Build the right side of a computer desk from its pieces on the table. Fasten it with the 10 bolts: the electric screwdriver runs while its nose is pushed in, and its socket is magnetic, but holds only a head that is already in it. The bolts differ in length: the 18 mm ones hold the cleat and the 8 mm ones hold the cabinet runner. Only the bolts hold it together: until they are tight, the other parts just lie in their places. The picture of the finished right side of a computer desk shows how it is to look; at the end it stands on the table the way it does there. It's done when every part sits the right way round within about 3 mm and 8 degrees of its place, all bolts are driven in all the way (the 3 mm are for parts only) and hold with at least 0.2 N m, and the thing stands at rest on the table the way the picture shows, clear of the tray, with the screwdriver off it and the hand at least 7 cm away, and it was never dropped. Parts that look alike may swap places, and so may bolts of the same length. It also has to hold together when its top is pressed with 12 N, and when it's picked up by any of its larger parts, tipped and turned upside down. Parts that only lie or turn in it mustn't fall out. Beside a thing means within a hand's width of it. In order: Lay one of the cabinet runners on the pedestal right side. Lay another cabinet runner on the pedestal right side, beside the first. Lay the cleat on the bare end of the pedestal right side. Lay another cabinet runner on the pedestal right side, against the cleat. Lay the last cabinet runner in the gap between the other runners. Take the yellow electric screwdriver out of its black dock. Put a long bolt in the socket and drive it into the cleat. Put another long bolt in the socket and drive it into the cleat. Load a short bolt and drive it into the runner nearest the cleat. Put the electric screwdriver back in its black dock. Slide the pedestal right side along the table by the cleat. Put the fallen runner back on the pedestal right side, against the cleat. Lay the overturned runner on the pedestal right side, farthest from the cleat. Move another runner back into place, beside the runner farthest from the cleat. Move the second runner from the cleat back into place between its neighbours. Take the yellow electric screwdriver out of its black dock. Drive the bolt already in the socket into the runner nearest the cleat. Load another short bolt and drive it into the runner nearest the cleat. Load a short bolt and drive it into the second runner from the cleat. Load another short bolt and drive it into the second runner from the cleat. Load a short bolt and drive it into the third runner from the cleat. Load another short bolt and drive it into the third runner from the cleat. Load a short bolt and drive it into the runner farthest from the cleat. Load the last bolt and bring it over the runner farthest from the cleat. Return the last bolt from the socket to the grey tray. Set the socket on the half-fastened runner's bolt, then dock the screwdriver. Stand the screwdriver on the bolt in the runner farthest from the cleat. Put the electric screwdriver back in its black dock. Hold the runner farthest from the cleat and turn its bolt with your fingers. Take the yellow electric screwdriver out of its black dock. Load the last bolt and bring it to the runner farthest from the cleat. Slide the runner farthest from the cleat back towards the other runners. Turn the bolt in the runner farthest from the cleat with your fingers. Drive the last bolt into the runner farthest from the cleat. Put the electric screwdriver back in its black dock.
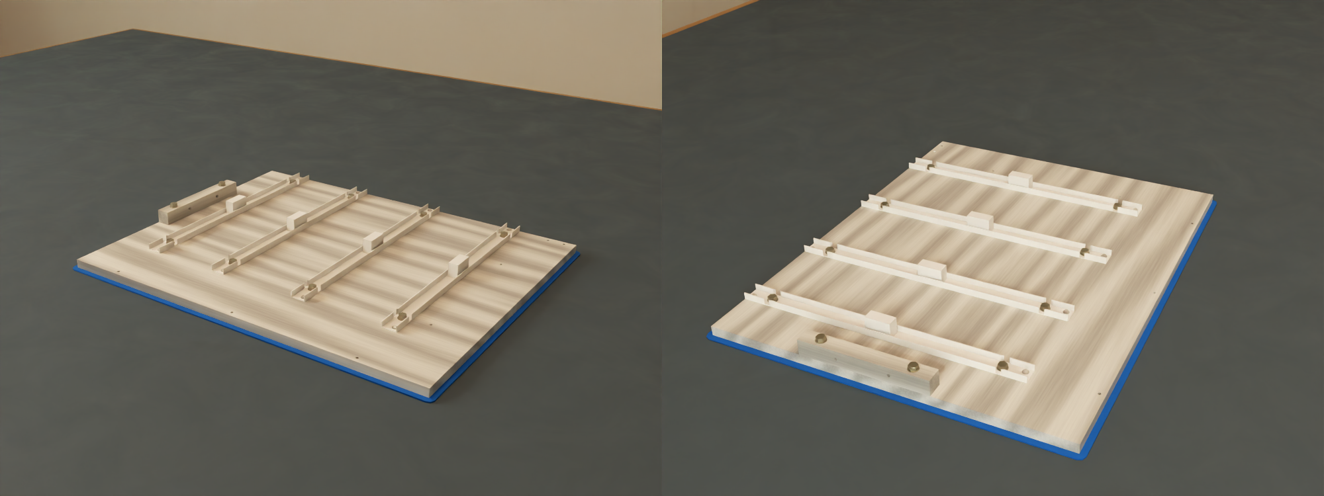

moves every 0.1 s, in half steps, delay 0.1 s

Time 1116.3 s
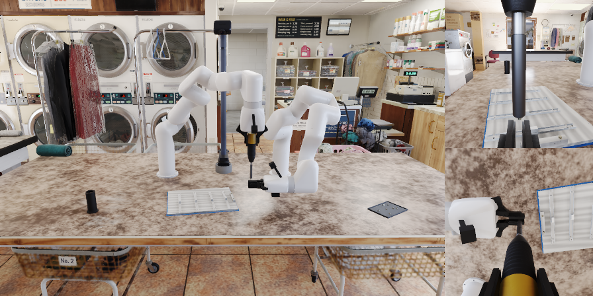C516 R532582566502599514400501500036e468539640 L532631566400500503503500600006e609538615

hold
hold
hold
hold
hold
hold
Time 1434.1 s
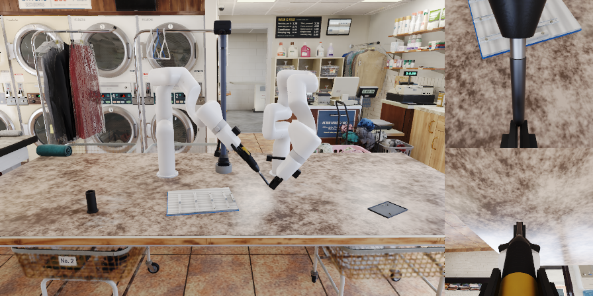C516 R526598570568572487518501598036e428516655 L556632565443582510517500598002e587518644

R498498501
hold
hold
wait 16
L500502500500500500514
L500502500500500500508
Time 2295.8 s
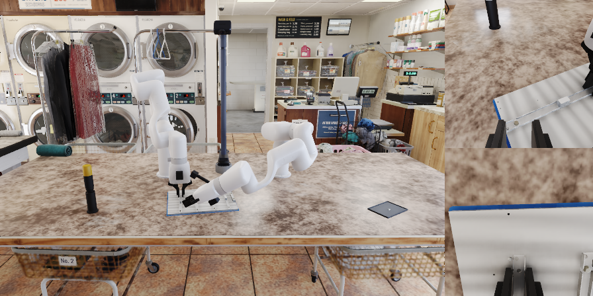C516 R449651585500600500599499512011e409517647 L462642545418552523528501596026e594584590

hold
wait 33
R494502499500498502500
hold
hold
hold
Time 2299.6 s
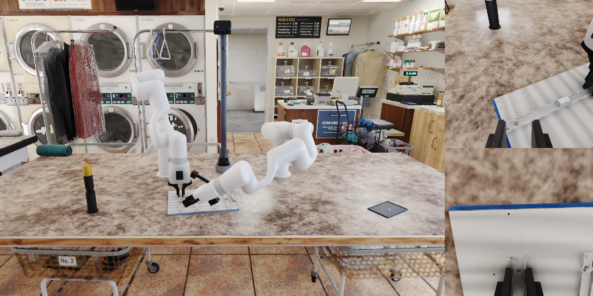C516 R449651585500600500599500513011e409517647 L462642545418552523528501596026e594584590

hold
hold
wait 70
R496500499
R496500499500500500500
R498500500
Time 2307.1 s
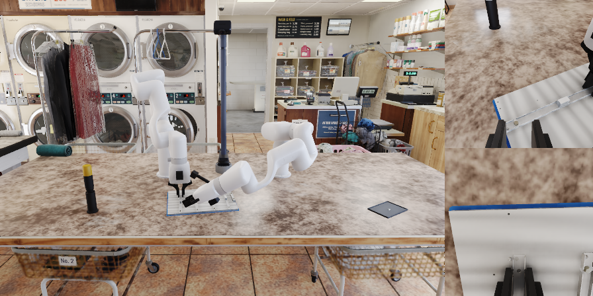C516 R449651585500600500599500513011e409517647 L462642545418552523528501596026e594584590

hold
R500500500500502500500
hold
hold
hold
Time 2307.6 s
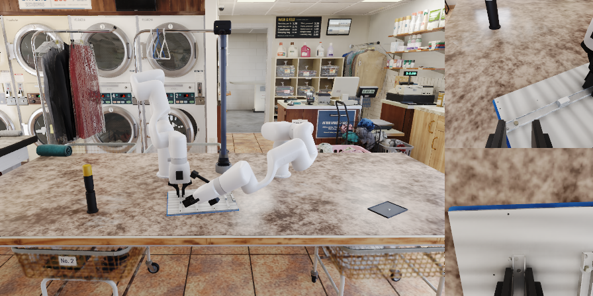C516 R449651585501600500599499512011e409517647 L462642545418552523528501596026e594584590

hold
hold
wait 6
R500500500500500500515
hold
hold
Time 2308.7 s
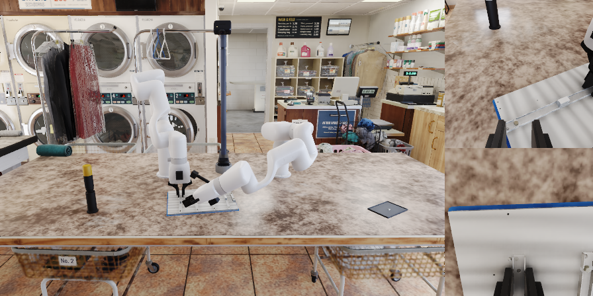C516 R449651585500600500599500512016e409517647 L462642545418552523528501596026e594584590

hold
hold
hold
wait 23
R500486500 L509492498500500502500
R501466502500500500514 L521482497501498504500
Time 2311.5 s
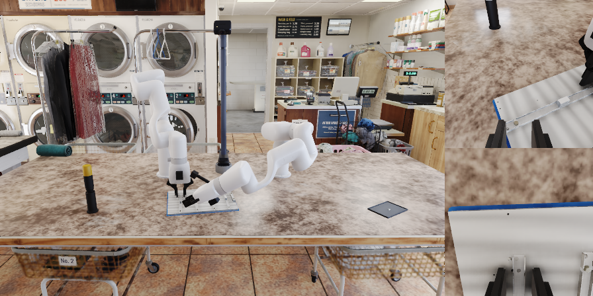C516 R449651585500600500599500512026e409517647 L462642545418552524528501596026e594584590

R496448499500508500500 L522480493503494513500
R487434495500518500533 L511488499506490524500
R474428487500532500500 L503498503508488527500
R467434485501544502500 L500496498506488526500
R457434483502554500500 L500496498504492517500
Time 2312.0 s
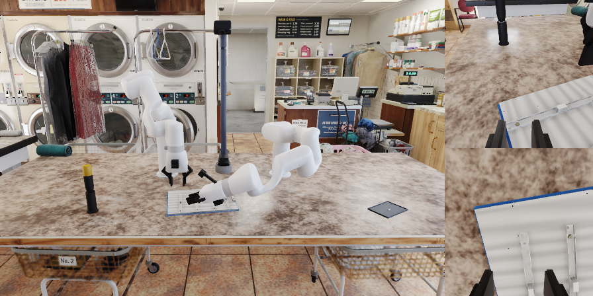C516 R445635584501600499600499494055e393520657 L466638544409536518520501598026e602590591

R449430481502562500500 L500502500502496507500
R442428477502568500500
R443430480502570500500
R439434479502570500500
R438436476502568500500
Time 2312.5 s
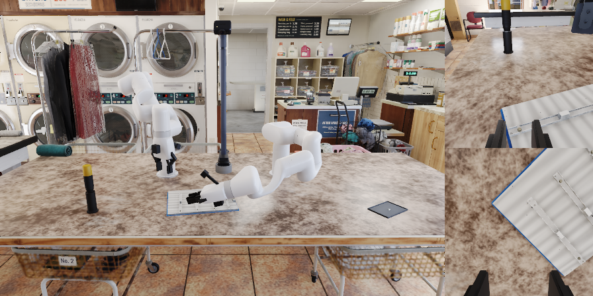C516 R429615578500600499575499433059e386523671 L466638544406531516517501598026e605596592

R434438475502568500500
R432440475502568500500e512496511
R428444474502566500500
R422448472502566500500
R419452471502566500500
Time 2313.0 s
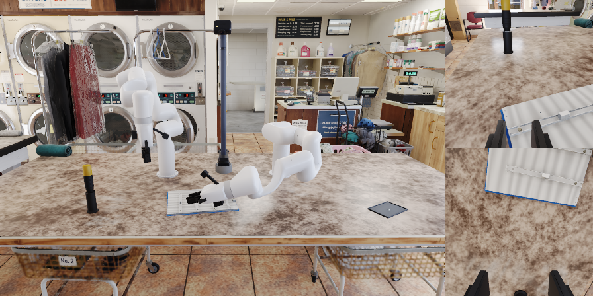C516 R412600572501600500526500403059e389522675 L466638544406531516517501598026e605596592

R415458468500566500500
R407464466500564502500
R409476469501556502500
R415484468500548500500
R423490470500538500500
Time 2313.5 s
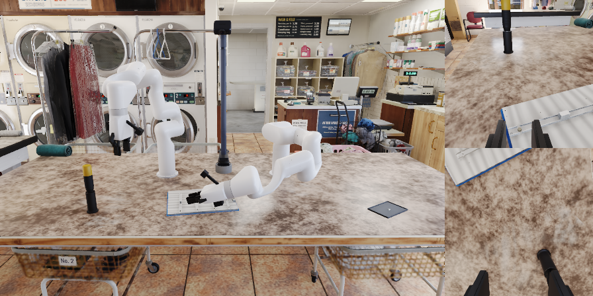C516 R386590562500600500464500407059e400517667 L466638544406531516517501598026e605596592

R438498476500528502500
R451504481500520502500
R441510481500520500500
R430516474498520500500
R426520473498520500500
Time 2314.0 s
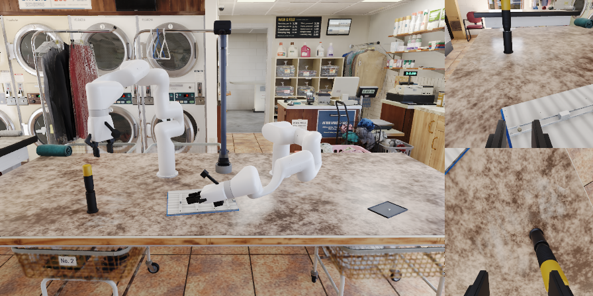C516 R371591557501600501446501416059e409516657 L466638544406531516517501598026e605596592

R430526474500516502500
R447528480500510500500e537526421
R464524487500506500500
R479512493
R495506497
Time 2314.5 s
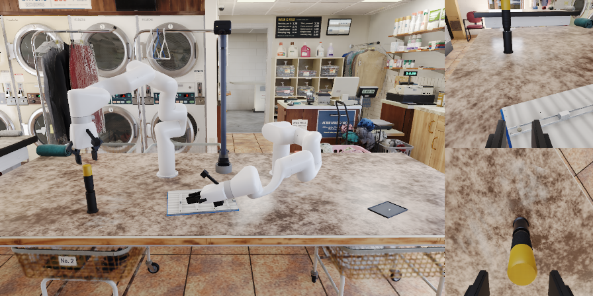C516 R356597551500600501437501423059e423522633 L466638544406531516517501598026e605596592

hold
hold
hold
hold
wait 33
R498512500
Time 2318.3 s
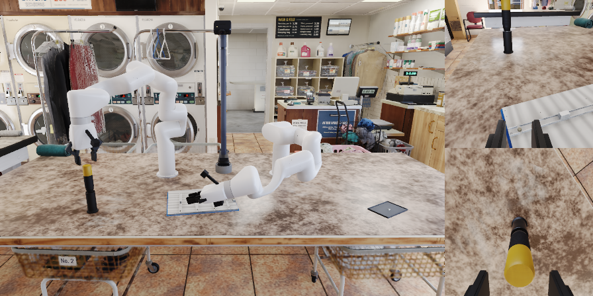C516 R356598551500600500437500422059e423521633 L466638544406531516517501598026e605596592

R498530501
R499542504
R500536500
R500530500498502500500
R500524500
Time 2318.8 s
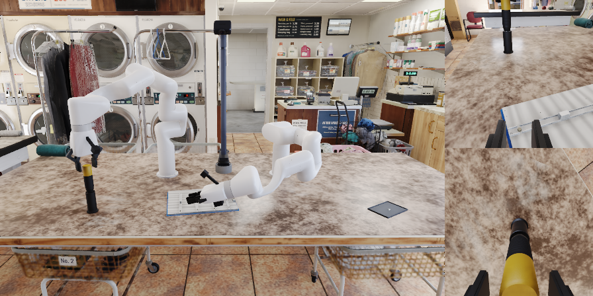C516 R356606551500600500437500423059e423522631 L466638544406531516517501598026e605596592

R498520501
R500520500
R500520500
R500516500
R500512500
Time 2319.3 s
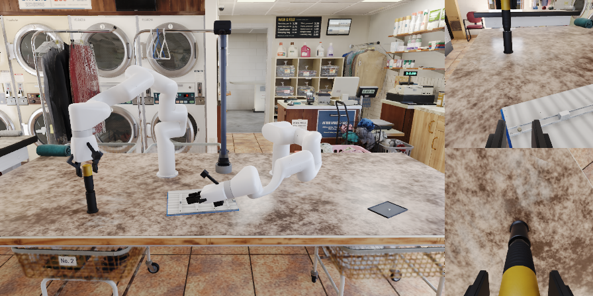C516 R356611551500600500436500423059e424523630 L466638544406531516517501598026e605596592

R500508498
R500504500
Re507502496
hold
hold
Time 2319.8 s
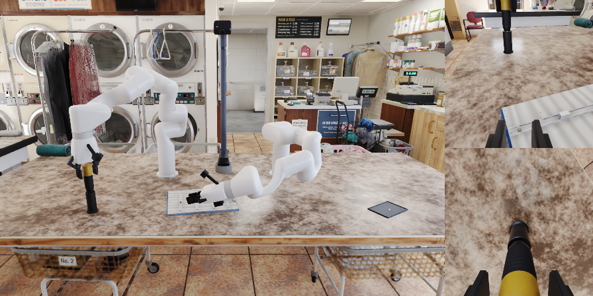C516 R356613551500600500436500423059e424524629 L466638544406531516517501598026e605596592

hold
R500500500500500500460
R500500500500500500460
R500500500500500500460
R500500500500500500460
R500500500500500500460
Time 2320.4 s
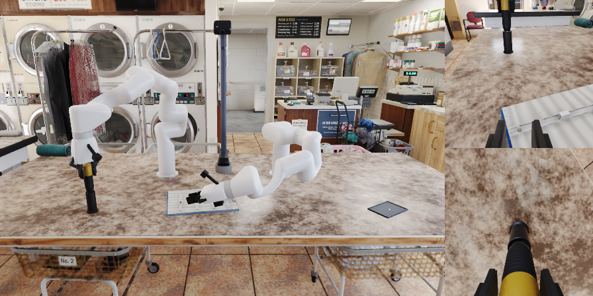C516 R356613551500600500436500423036e425524629 L466638544406531516517501598026e605596592

R500500500500500500490
R500500500500500500490
R500500500500500500490
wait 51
R500494500
R500476500
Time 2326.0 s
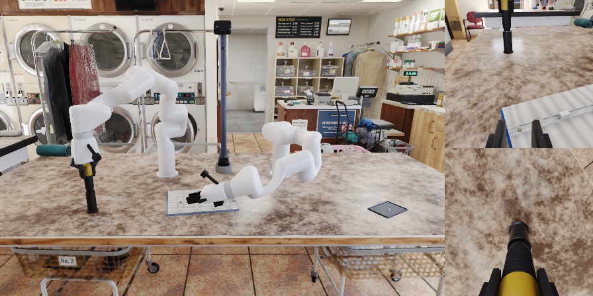C516 R356613551500600500436500423036e425524629 L466638544406531516517501598026e605596592

R498452500
R496424499
R500412498
R500408498
R511414499e498492518
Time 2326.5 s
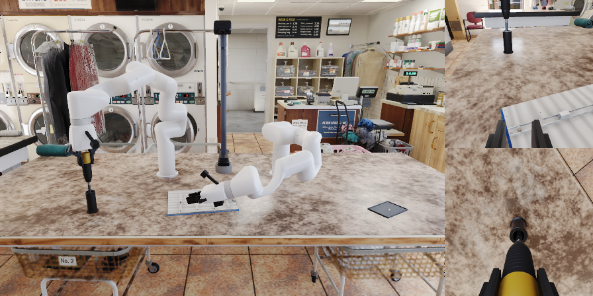C516 R356594551500600500436500423036e422521635 L466638544406531516517501598026e605596592

R540428498500506500500
R573448496500512500500
R590464494502518500500
R592476494502522499500
R588486493500524498500
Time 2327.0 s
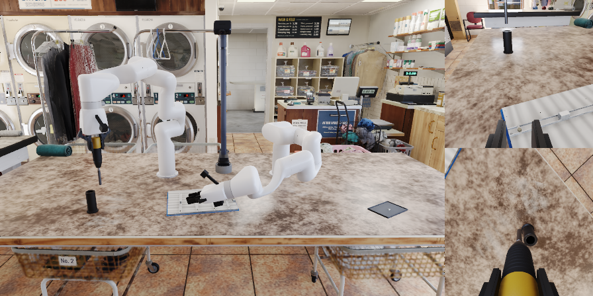C516 R374581550500600500427500432036e419517647 L466638544406531516517501598026e605596592

R569492497500522500500
R550494498500518500500
R544494499500516498500
R547496502500520498500
R556496500500524500500
